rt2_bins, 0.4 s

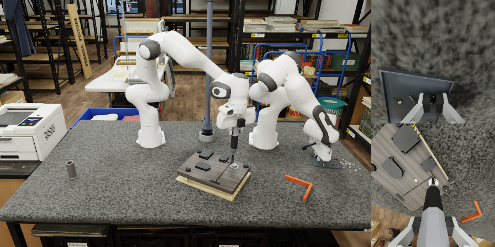R 382 117 255, 1 0 -100, -43 90 0, 32. L 235 624 18, 0 -1 -100, -100 -1 0, 8. Camera 1585 -92 879, -90 -3 -44, -3 100 0

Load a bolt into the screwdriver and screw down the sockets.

0 128 128 128 128 128 128 184 128 128 126 128 128 128 226
